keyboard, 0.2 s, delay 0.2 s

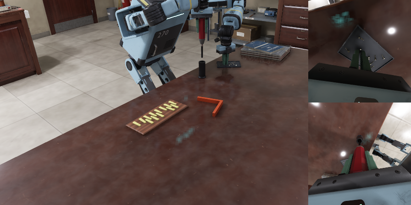R 231 445 1606, 0 100 0, -97 0 24, 34. L 402 713 1762, -1 100 0, 95 1 31, 7. Base. Camera 731, -4 48 88, 100 8 0

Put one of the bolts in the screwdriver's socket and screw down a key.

R> x33 L> x7
